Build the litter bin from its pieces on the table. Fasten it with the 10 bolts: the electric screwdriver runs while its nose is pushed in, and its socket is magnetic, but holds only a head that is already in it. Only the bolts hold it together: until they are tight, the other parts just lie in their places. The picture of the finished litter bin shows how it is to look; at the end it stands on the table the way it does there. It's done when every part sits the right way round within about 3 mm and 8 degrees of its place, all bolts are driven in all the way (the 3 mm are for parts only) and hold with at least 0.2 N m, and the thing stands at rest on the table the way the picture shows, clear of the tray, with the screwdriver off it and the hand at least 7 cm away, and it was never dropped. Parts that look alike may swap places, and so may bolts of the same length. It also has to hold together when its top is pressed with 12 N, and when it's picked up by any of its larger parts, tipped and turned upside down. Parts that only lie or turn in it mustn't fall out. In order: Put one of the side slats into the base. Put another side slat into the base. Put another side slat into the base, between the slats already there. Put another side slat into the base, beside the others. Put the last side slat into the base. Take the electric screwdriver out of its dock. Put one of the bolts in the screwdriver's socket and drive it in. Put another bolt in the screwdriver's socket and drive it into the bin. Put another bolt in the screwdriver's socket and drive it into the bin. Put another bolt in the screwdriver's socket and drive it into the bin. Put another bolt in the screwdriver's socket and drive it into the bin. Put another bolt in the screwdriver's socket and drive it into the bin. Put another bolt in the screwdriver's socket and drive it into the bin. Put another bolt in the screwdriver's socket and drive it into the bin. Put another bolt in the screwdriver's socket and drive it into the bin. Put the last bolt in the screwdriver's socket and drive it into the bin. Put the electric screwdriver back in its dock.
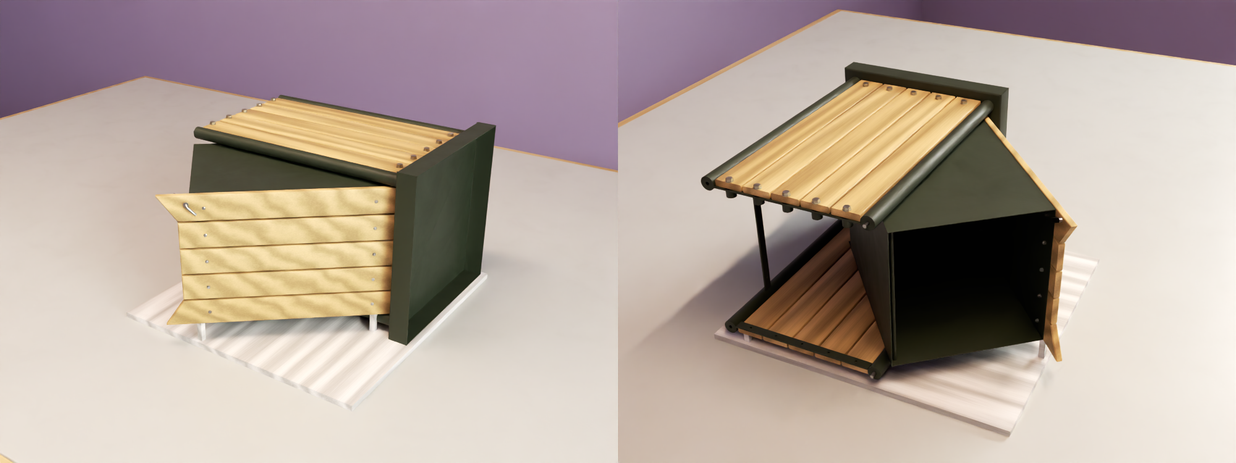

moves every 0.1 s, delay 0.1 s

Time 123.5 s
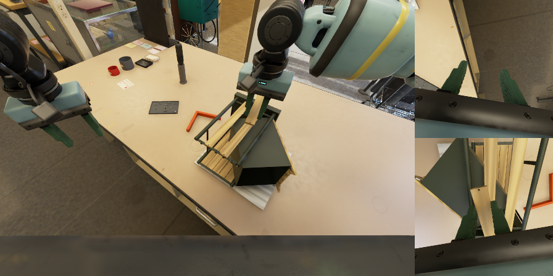C552 R527578330500600499411500546025e595527296 L425576310500600500413500450056e366535262 E500552

R462501480500510500500
R466501483500509500500
R476502488500506500500
R487501493500503501500
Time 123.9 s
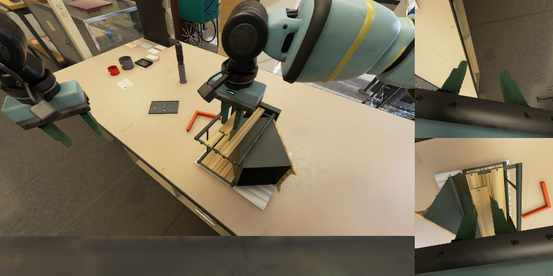C552 R513578322500600499418500557025e587526299 L425575309500600500413500450056e366535262 E500552

hold
R499500500500500500500
hold
R500500500
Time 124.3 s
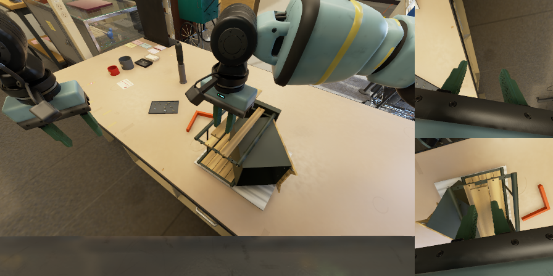C552 R509578320499600499420500560025e584526299 L425575309500600500413500450056e366535262 E500552

hold
hold
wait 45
R500501500
R500507500
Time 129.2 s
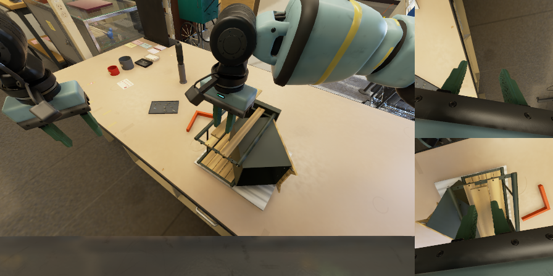C552 R509578320499600499420500559025e584526299 L425576309500600500413500450056e366535262 E500552

R500514500
R502523500e502509501
R503529501499500500500
R503524501
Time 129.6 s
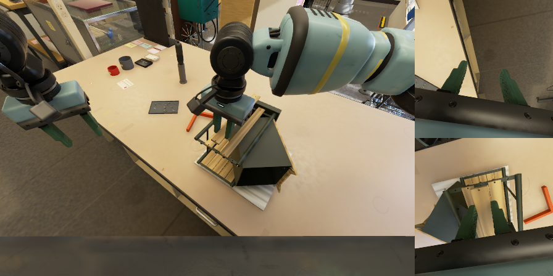C552 R510588320499600499420500559025e585530300 L425575309500600500413500450056e366535262 E500552

R502517502
R501512502
R501510502
R501509502501501500500
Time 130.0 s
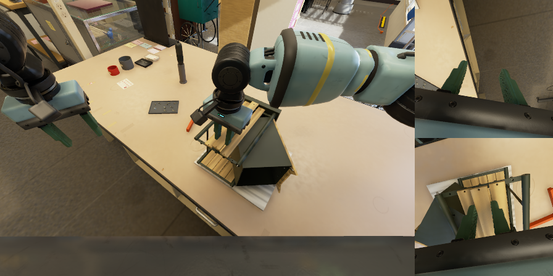C552 R510594321499600498420500559025e585534300 L425575309500600500413500450056e366535262 E500552

R501507502
R500504501500499501500
R499501500498499501500
R500500500498501501500
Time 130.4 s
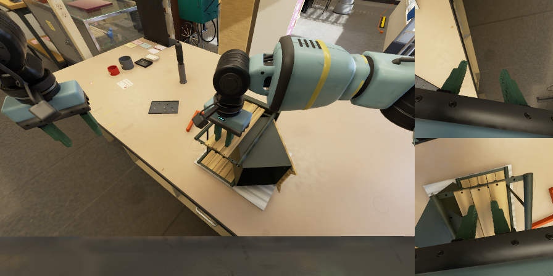C552 R510596322498600498420500559025e586535300 L425575309500600500413500450056e366535262 E500552

R500501500
hold
R501500500
hold
R501500500499499501500
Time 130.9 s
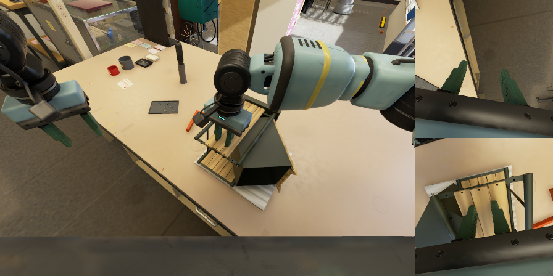C552 R511596322498600497420500560025e586535300 L425575309500600500413500450056e366535262 E500552

hold
R500500500500500500500
R500500500
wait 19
R500500500500501500514
R500500500500501500508
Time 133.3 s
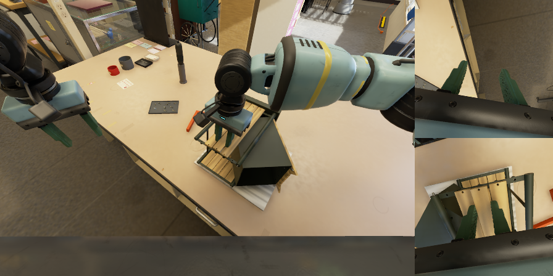C552 R511596321497600497420500559025e586535300 L425575309500600500413500450056e366535262 E500552

R500500500500500500500
hold
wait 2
R500499500
R500494500
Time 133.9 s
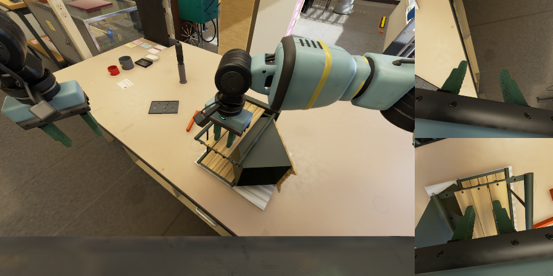C552 R511596321497600497420500560033e586535300 L425575309500600500413500450056e366535262 E500552

R500488500500500500505
R499482501e499488499
R499477501500500500511
R499469501501500499500
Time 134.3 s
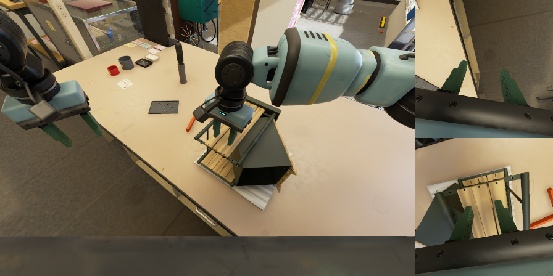C552 R511591322497600497420500560038e586533300 L425575309500600500413500450056e366535262 E500552

R500463500501500499511
R501457500501500499500
R503458500501500499510e499476495
R503461501501500499500
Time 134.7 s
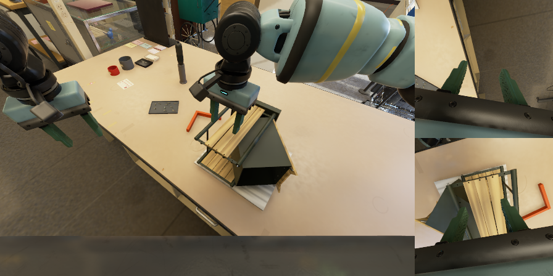C552 R511576322498600498420500560057e585525299 L425576309500600500413500450056e366535262 E500552

R502467502501500499503
R501480502
R500486502
hold
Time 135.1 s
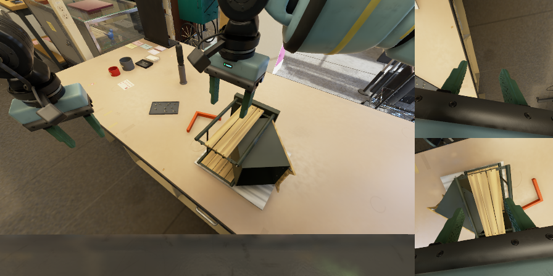C552 R511563323499600499420500560070e584519298 L425578310500600500413500450056e366536262 E500552

hold
hold
hold
R500500500
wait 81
B500500494
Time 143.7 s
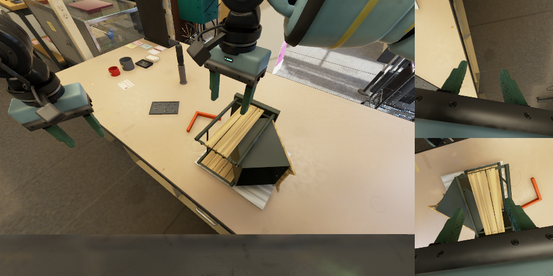C552 R511562324499600499420500560070e584518298 L425577310500600500413500450056e366536262 E500552

B500499483
B499498471
B499497460
B499497450
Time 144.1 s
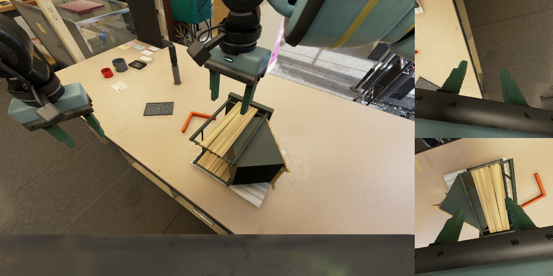C552 R512562323500600499420500560070e586518296 L425577310500600500413500450056e367535264 E500552

B499496442
B498496435
B498496429
B498495425
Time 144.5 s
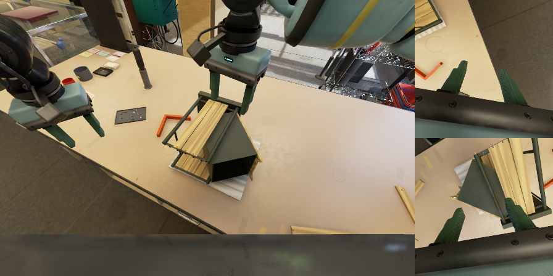C552 R512562323499600499420500560070e584518298 L425577310500600500413500450056e366535262 E500552

B498495423
B498495423
B498495426
B498495430
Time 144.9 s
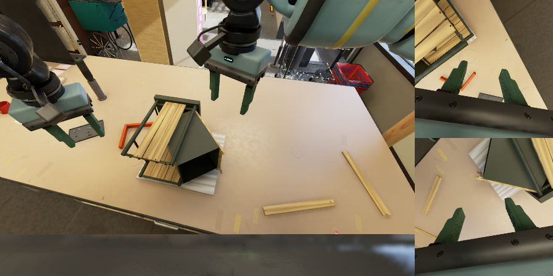C552 R511562324499600499420500560070e584518298 L425577310500600500413500450056e366535262 E500552

B498496435
B498497442
B499497450
B499497460
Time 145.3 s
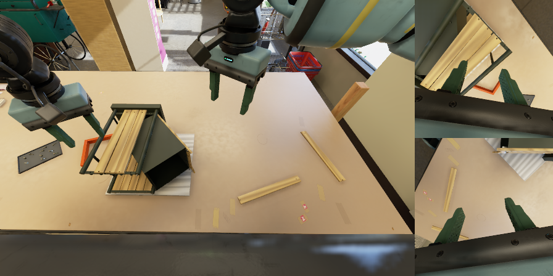C552 R511562324499600499420500560070e584518298 L425577310500600500413499450056e366535262 E500552

R500500500 B499498472
B500499484
hold
hold
